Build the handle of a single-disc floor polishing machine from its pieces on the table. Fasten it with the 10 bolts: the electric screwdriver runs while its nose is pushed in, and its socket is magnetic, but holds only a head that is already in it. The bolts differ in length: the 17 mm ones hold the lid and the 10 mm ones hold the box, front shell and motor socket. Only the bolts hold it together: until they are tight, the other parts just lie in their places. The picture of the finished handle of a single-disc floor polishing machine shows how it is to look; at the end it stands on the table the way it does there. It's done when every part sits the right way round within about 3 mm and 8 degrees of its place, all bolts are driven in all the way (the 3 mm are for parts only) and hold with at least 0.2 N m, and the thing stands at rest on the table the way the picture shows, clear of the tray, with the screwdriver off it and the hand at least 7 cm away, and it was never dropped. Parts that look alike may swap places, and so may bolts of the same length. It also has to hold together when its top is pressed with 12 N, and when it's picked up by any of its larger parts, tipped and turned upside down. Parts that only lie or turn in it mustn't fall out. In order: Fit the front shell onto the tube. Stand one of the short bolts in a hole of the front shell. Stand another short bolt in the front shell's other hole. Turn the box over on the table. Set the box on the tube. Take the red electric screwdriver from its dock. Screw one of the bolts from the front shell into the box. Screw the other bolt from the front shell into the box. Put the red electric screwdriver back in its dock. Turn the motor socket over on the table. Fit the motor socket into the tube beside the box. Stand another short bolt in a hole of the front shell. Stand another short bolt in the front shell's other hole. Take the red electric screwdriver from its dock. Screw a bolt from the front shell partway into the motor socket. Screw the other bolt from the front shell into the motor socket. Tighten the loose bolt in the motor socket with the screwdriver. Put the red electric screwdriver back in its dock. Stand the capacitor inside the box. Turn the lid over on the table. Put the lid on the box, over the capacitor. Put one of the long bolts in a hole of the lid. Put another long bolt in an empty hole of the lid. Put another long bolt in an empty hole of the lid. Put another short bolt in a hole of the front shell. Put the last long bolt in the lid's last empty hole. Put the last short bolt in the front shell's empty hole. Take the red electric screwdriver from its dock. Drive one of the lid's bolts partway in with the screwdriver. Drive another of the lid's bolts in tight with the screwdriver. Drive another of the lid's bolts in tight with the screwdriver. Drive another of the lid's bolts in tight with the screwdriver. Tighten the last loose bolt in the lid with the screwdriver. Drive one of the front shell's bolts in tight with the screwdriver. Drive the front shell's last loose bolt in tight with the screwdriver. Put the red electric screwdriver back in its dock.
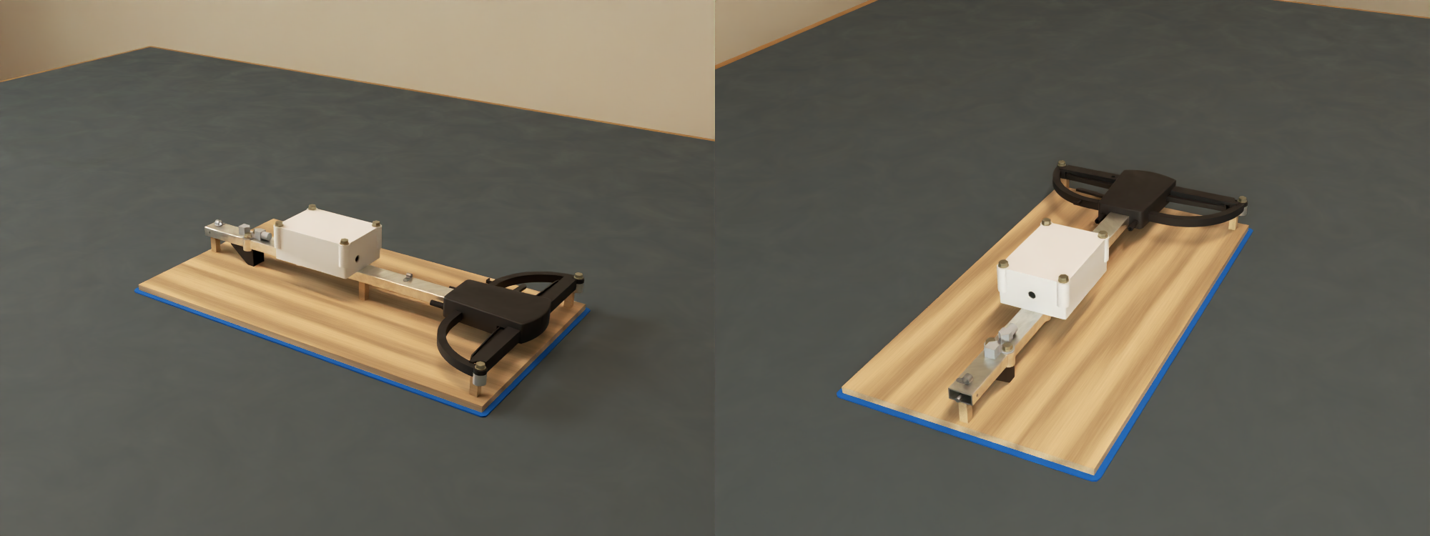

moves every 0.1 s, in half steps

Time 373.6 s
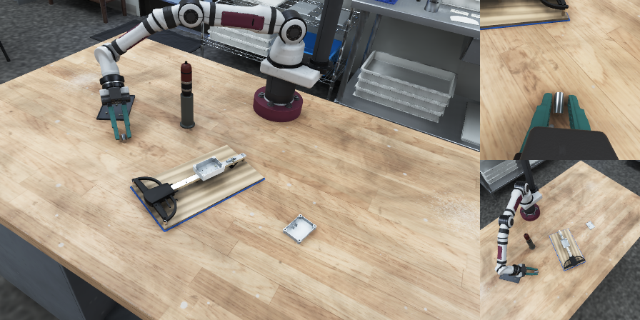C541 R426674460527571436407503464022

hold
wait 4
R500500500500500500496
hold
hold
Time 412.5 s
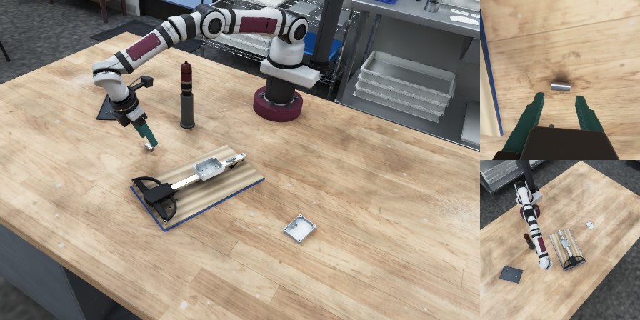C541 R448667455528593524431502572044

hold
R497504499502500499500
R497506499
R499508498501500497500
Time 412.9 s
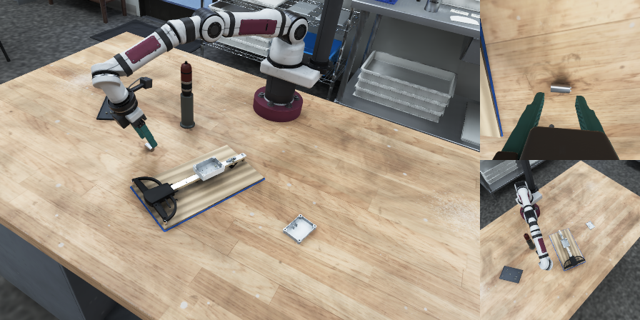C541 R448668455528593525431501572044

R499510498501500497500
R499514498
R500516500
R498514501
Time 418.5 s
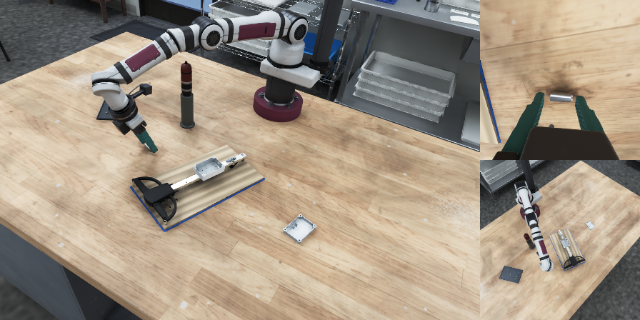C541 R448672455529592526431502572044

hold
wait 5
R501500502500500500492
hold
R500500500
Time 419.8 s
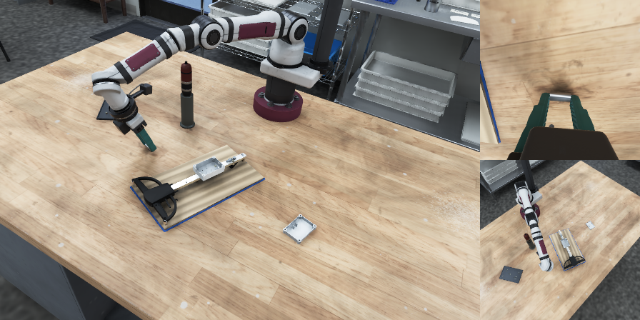C541 R448672455529592526431502572028

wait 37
R500494500
R500482500
R503472497498498501500
R510464493494492500500
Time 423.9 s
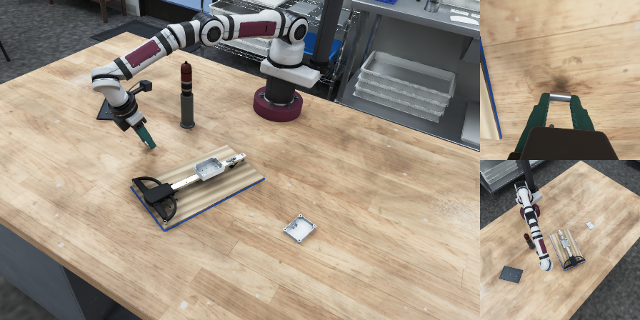C541 R448669455529592525430502572028

R521464487488482502500
R533468479478472505500
R545474471470462505500
R555480463464454505500
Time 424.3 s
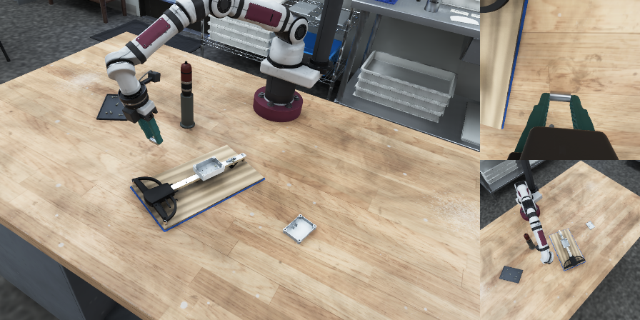C541 R454663450521596516418509556028

R564482458458446505500
R573484453450438508500
R578484450446432509500
R580484447444428509500
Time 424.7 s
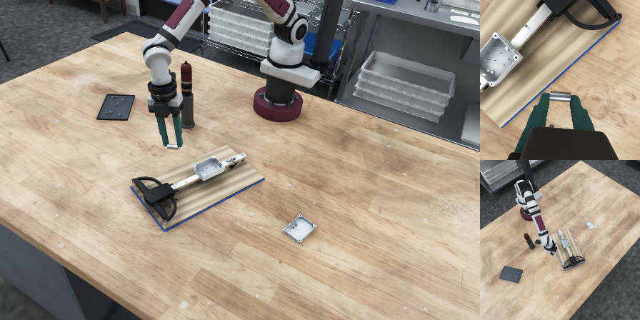C541 R468660440514599490402515511028

R576484448446430509500
R572484450448434508500
R567486453452440507500
R562488457456444506500
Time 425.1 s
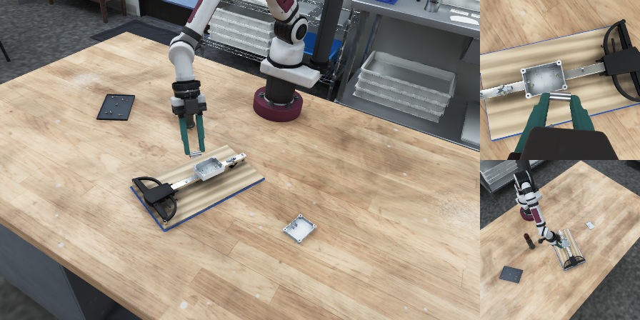C541 R483657429518591463408503461028

R551496463463454503500
R537510471472464503500
R524522482480478502500
R508524493490490501500
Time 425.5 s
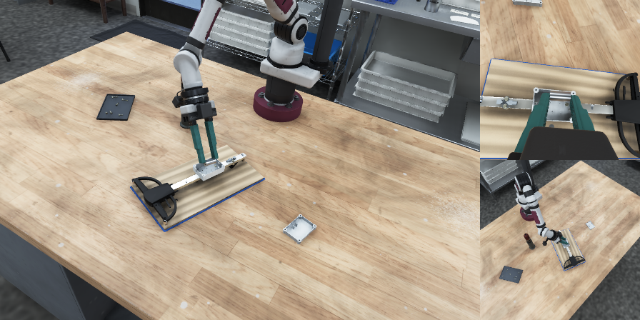C541 R491659422527583451421489439028

R501520497
hold
hold
R500500500
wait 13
R500502500
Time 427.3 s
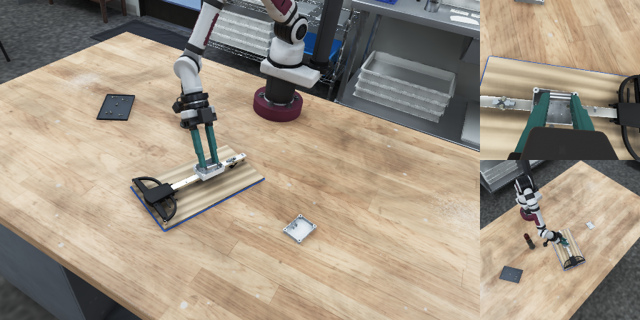C541 R491661422527582450422489439028

R500504500
R500506500
R500508500
R500508500
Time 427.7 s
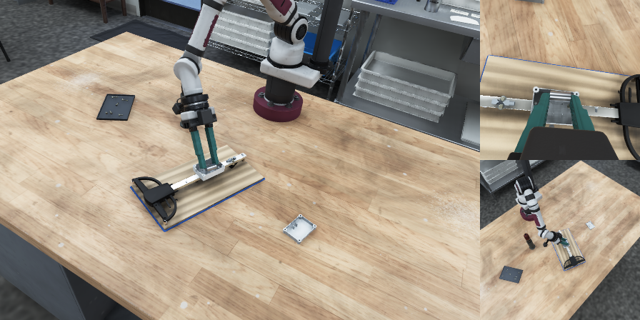C541 R491662422528582450422489439028

R500508500
R500506500
R500504500
R500504500
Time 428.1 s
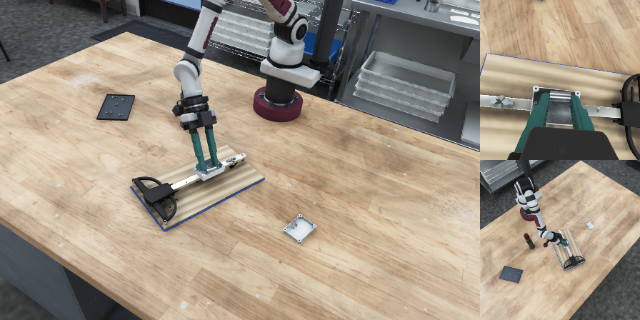C541 R491664422528582450422489439028

R501504502
R501502502501500497500
R501502502
R501500502503500495500
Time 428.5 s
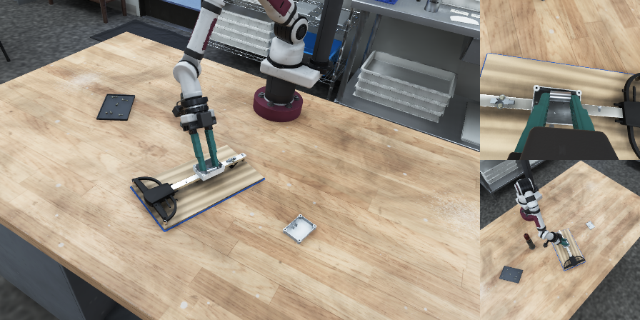C541 R491664422528582450422490438028

R501500502504500494500
R500500500506500494500
R499502498506500494500
R500502500506500492500
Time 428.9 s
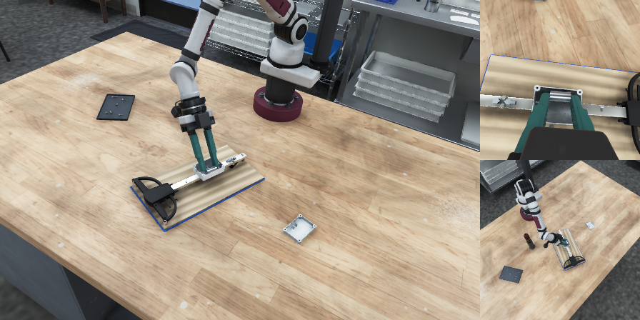C541 R492665423532583454422496438028

R500502500506500492500
R500502500504500494500
R500502500503500497500
hold
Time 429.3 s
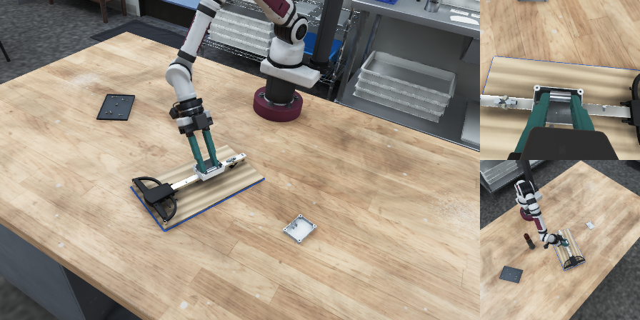C541 R492665423536583457422501438028

hold
hold
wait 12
R500502500499500498500
R500504500501500497500
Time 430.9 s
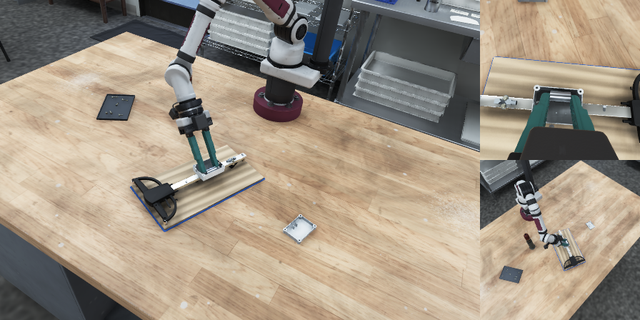C541 R492666423537582457422502438028

hold
R499502498
R499502498
hold
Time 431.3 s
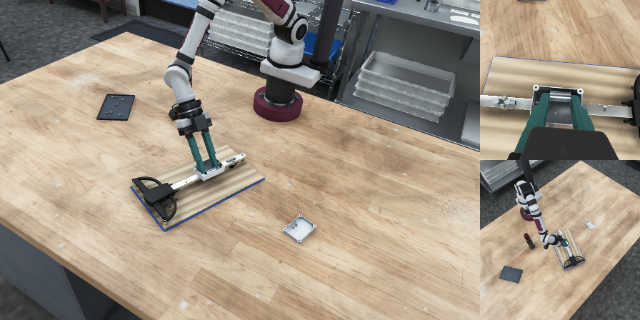C541 R491666422537583457422503438028

R498502501
hold
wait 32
R499500498500500500515
R499500498500500500504
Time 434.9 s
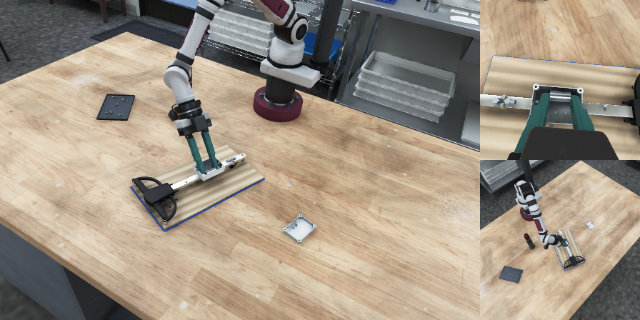C541 R491666423537583457422503438028

hold
hold
hold
R501498502
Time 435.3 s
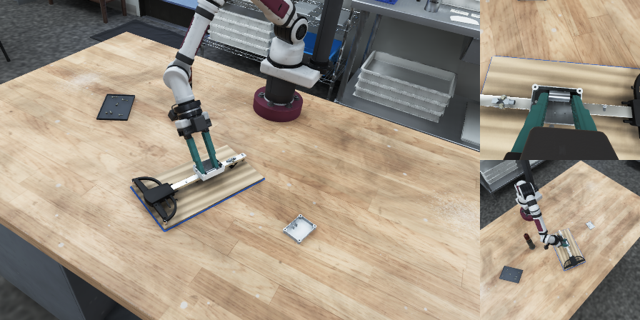C541 R491666422537583457422503438032

R501494502
R500488500
R500484500
R500482500
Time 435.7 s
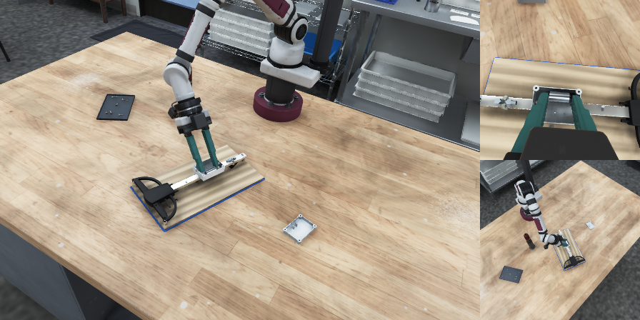C541 R491664422537583457422503438032

R500480500
R500484500
R500492500
hold
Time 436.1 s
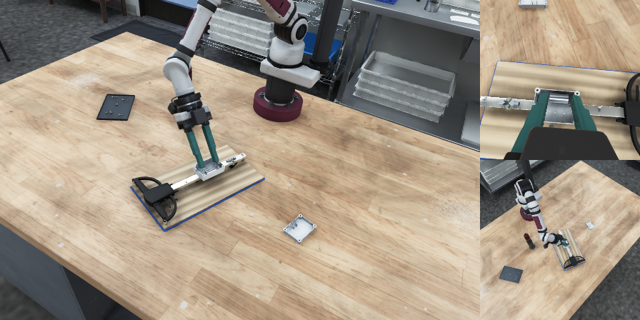C541 R491661423537583457422503438032

hold
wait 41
R500494500500500500540
R502482499500498500540
R513476494506490506540
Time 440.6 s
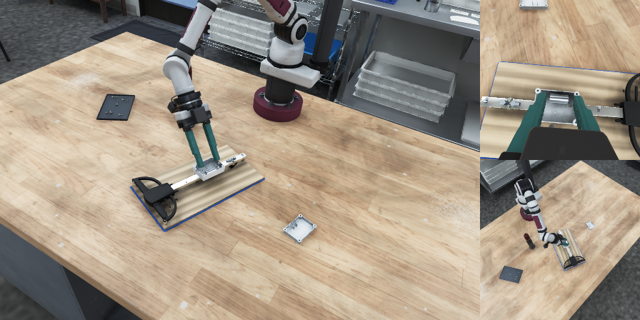C541 R491659423537583458422503438045

R534480483518474517535
R557486469529456531500
R573494460535444543500
R580500453534436552500
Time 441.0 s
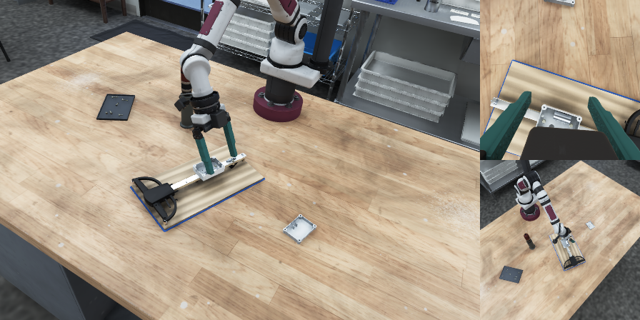C541 R502656416527595483442502419080

R583502452528434556500
R584502454521434560500
R582502455514434563500
R582502455506432565500
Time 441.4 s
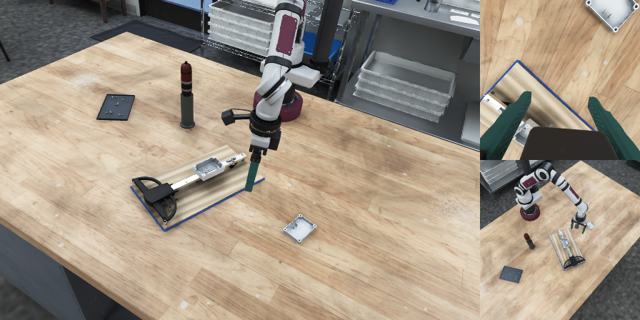C541 R520656406485599504486502401080

R582506455499434563500
R582506453491434564500
R580504455482434562500
R580500455477434558500
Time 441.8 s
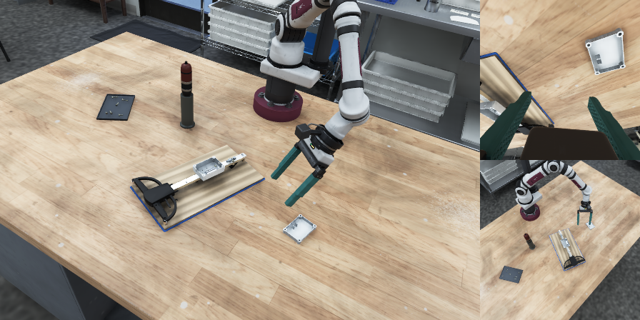C541 R538656396445581482533502406080

R575500457472438549500
R562504463473448540500
R546516475478460528500
R531524484483474518500
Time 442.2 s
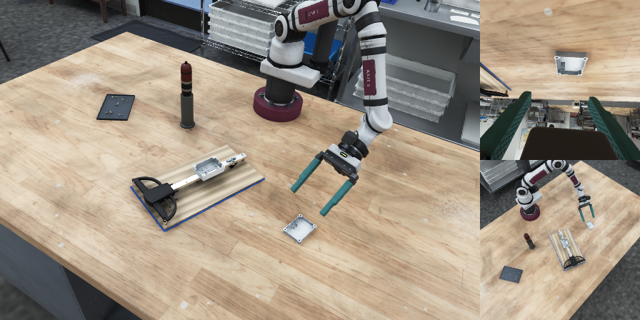C541 R553657389437556446565501424080

R512526492492488507500
R501520497
hold
R498502501500500500500
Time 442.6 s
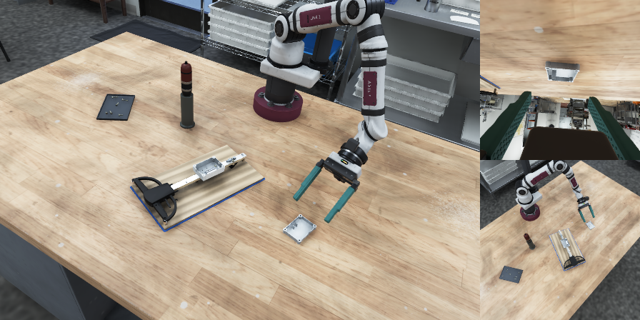C541 R555661388438552441569500428080

hold
R498500501
hold
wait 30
R500502500500500500492
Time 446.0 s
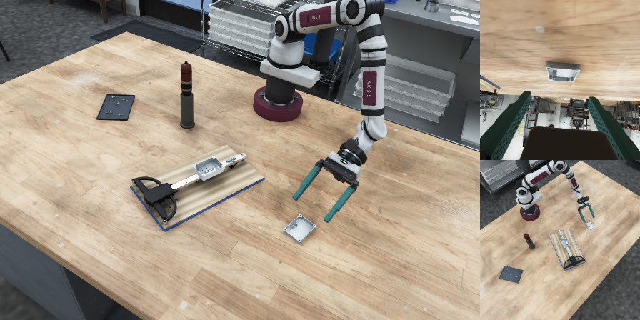C541 R555661388438552441569500428080

R500506500
R502512499
R502520499500498500494
R502526499
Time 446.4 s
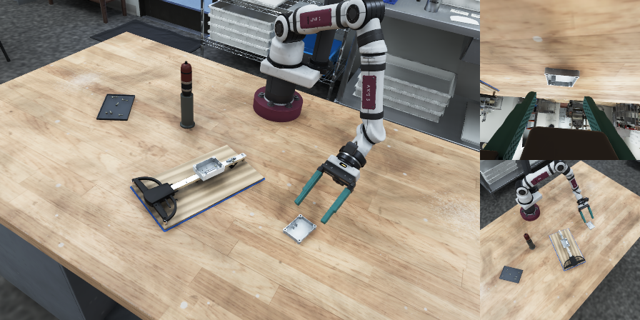C541 R555664388439552441570500428066

R500530500
R500532500
R500526500
R500518500
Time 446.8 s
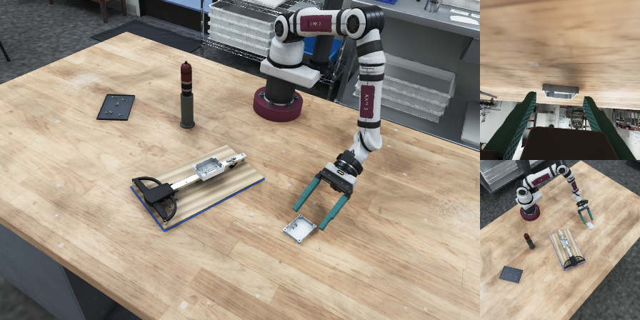C541 R555670388439552441570500428066

R500514500
R500512500
R500508500
R500504500
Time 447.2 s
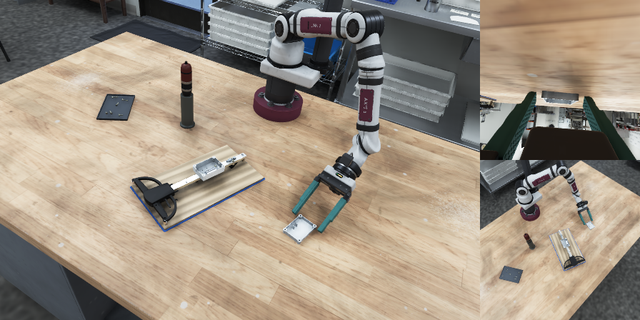C541 R555672388439552441570500428066

hold
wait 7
R500500500500500500497
R500500500500500500508
R500500500500500500497
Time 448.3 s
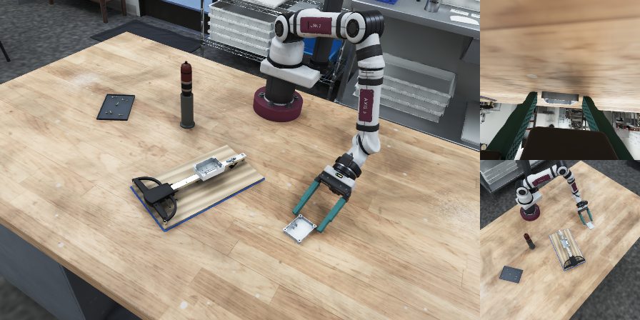C541 R555672388439552441570500428064

hold
hold
R500500500500500500497
hold
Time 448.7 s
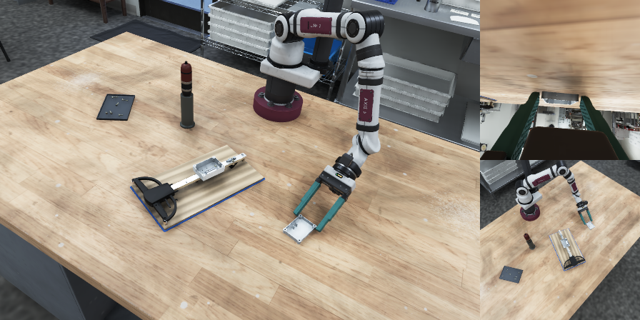C541 R555672388439552441570500428057

R500500500500500500497
hold
R500500500500500500497
hold
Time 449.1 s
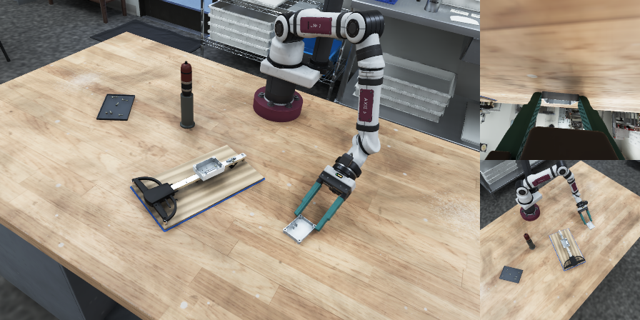C541 R555672388439552441570500428051

R500500500500500500497
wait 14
R500498500
R502488499
R500474500495502497500
R492458501484514488500
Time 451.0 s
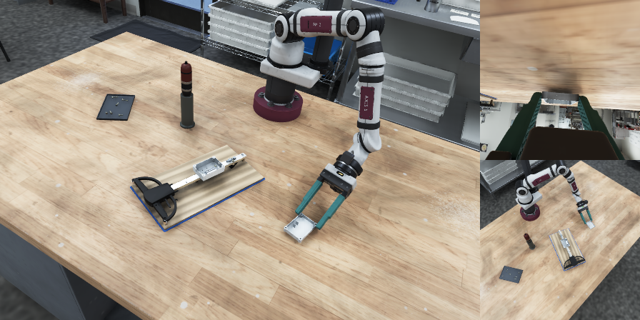C541 R555669388439552440570499428051

R482448504471530480500
R472450505457546472500
R464456505449556464500
R460464506442560462500
